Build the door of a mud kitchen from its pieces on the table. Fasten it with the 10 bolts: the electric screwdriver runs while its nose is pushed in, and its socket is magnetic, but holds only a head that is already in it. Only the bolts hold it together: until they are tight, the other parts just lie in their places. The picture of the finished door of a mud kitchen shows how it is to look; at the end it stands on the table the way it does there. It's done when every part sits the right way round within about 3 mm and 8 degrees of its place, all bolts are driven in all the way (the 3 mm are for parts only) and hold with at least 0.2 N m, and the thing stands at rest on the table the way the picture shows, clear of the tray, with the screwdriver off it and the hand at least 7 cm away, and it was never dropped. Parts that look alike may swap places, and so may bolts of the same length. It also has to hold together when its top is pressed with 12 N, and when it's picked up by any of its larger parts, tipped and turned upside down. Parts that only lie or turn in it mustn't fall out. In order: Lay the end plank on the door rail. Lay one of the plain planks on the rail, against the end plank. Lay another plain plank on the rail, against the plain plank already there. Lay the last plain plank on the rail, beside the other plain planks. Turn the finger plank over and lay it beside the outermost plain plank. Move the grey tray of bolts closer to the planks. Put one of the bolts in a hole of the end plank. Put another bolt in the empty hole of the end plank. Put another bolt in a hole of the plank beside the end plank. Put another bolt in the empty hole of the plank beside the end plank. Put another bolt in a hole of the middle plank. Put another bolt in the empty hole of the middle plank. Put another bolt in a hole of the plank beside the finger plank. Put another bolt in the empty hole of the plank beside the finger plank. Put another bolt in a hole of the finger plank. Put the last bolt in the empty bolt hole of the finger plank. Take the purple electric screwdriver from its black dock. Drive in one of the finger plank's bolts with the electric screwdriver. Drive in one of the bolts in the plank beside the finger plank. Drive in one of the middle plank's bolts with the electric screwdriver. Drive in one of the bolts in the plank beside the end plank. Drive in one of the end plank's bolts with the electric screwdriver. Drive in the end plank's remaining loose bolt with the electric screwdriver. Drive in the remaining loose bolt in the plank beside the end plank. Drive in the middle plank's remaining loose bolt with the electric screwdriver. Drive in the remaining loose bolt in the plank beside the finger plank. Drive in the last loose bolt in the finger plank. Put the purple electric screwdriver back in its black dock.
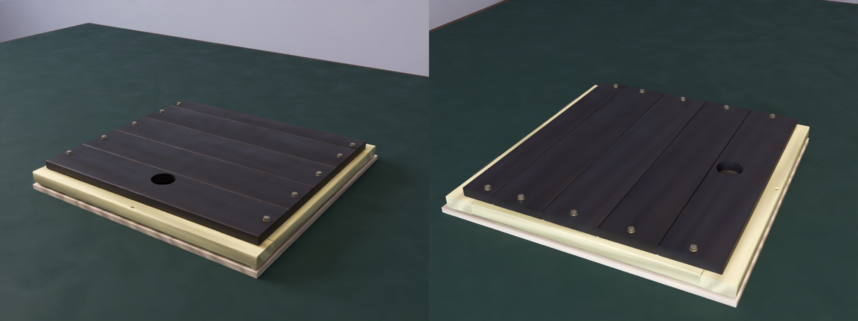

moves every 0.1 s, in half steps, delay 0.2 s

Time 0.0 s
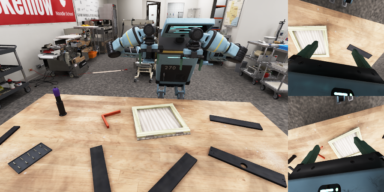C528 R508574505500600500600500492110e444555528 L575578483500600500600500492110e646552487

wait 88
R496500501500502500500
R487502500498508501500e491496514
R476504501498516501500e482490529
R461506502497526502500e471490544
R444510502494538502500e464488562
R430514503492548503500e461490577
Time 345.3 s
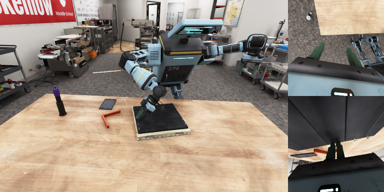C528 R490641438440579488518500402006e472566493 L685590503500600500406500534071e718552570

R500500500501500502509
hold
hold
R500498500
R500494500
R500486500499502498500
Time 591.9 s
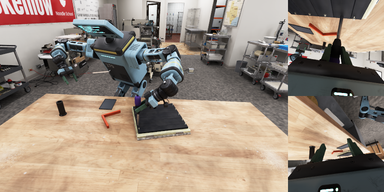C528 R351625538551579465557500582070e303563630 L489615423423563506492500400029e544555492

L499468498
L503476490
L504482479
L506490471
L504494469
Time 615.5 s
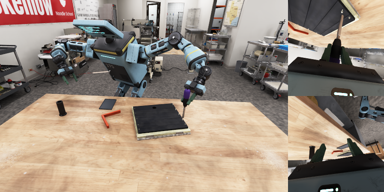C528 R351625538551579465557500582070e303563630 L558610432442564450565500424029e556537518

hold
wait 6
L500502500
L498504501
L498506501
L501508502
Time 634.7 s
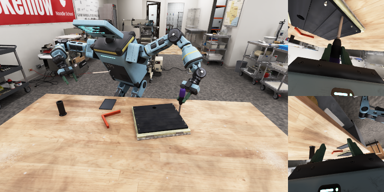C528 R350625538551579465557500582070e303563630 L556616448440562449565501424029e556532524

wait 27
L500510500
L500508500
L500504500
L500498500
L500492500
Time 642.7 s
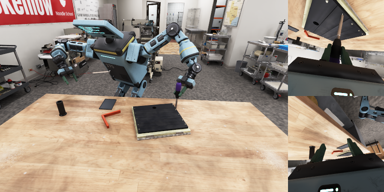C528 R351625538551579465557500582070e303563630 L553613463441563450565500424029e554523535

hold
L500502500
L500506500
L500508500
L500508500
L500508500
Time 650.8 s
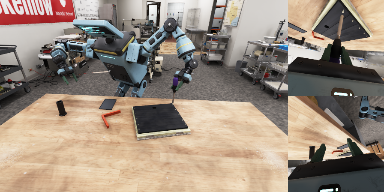C528 R351625538551579465557500582070e303563630 L551610477441563450565501424029e549516541

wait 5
L500502500
L500506500
L500508500
L501508502
L501508502
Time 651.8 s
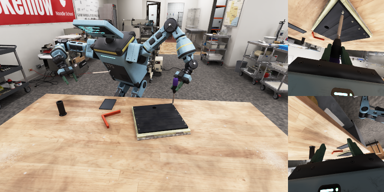C528 R351625538551579465557500582070e303563630 L551611477441563450565501424029e549516541

L500508500
L500510500
L500510500
L500498500
hold
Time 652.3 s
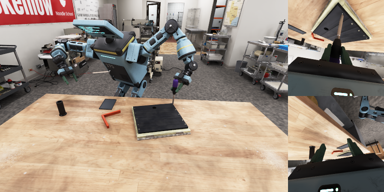C528 R351625538551579465557500582070e303563630 L551613477441563450565501424029e550518540

hold
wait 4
L500500500
L500504500
L500508500
L500508500
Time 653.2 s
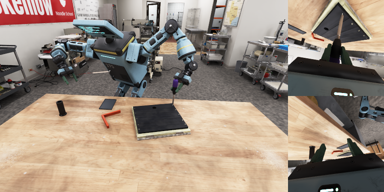C528 R351625538551579465557500582070e303563630 L551613477441563450565501424029e550518540

L500510500
hold
L500508500
hold
L500508500
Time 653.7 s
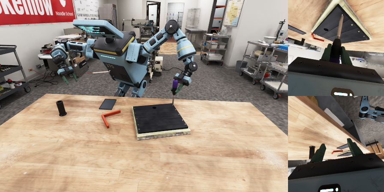C528 R351625538551579465557500582070e303563630 L551614477441563450565501424029e551519540

hold
L500510500
hold
hold
hold
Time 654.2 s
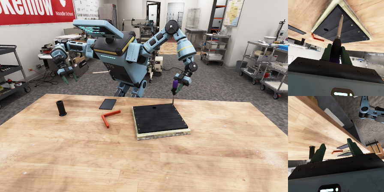C528 R351625538551579465557500582070e303563630 L551615477441563450565501424029e551519540

L500510500
hold
hold
hold
hold
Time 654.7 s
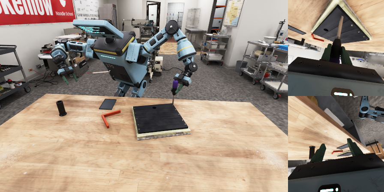C528 R351625538551579465557500582070e303563630 L551615477441563450565500424029e552519540

hold
hold
hold
hold
hold
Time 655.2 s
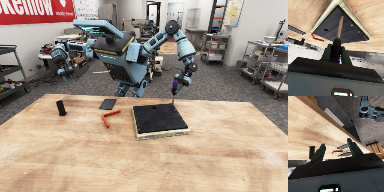C528 R351625538551579465557500582070e303563630 L551615477441563450565501424029e552519540

L499510498
hold
hold
L500508500
hold
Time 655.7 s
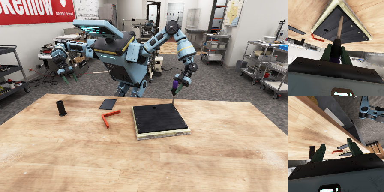C528 R351625538551579465557500582070e303563630 L551615477441563450565501424029e552519540

hold
hold
hold
Le493498480
L500510500
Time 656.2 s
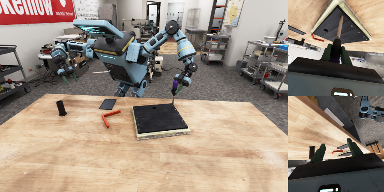C528 R351625538551579465557500582070e303563630 L551615477441563450565501424029e552520540

hold
hold
hold
L500510500
hold
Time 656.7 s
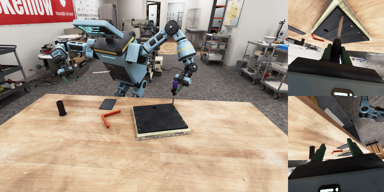C528 R351625538551579465557500582070e303563630 L551616477441563450565501424029e551519537

hold
hold
hold
L499510498
hold
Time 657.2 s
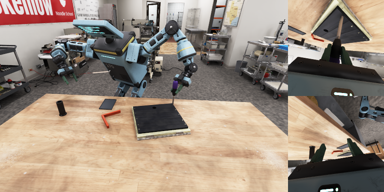C528 R351625538551579465557500582070e303563630 L551616477441563450565500424029e551519537

hold
hold
L500508500
hold
hold
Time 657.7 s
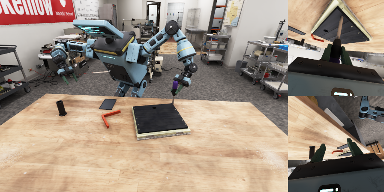C528 R351625538551579465557500582070e303563630 L551616477441563450565501424029e551519537

hold
hold
L500508500
L500510500
hold
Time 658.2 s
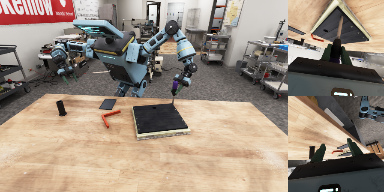C528 R350625538551579465557500582070e303563630 L551616477441563449565500424029e551519537

hold
hold
hold
Le499500488
hold
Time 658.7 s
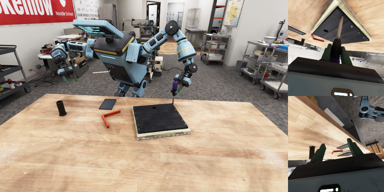C528 R350625538551579465557500582070e303563630 L551616477441563450565500424029e551520537

L499510498
hold
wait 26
L500508500
L500504500
L500498500
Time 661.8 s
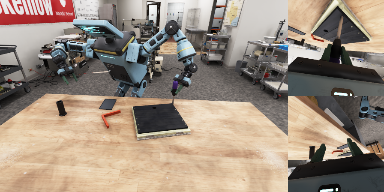C528 R351625538551579465557500582070e303563630 L551616477441563450565500424029e551519536

L500492500
L500486500
L499478498
L496472498
L487472492500504500500
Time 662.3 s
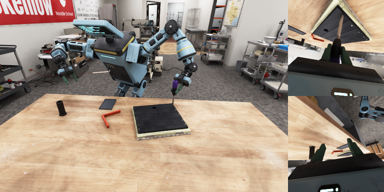C528 R351625538551579465557500582070e303563630 L551615477441563450565501424029e550518536

L475470484500508500500
L462470473500510500500
L445470464500514500500
L431470455500518500500
L420470450500522503500
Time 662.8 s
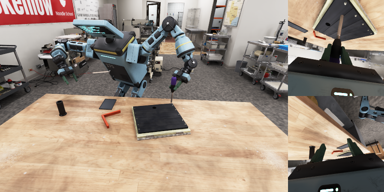C528 R351625538551579465557500582070e303563630 L546607473439564453561501421029e545513536

L413470451498524501500
L409470453498524501500
L409472456500522500500e487498480
L407474457500524500500e507510490
L405474461498524501500e521520492
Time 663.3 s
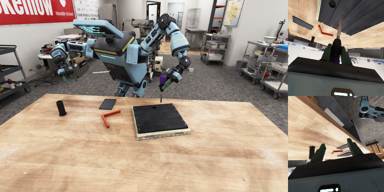C528 R351625538551579465557500582070e303563630 L524599460430563466544501410029e537510528

L402474464498524501500e525526486
L403474465498524501500e522532476
L403476468498524501500e507526462
L403478471500524500500
L400482473500524500500
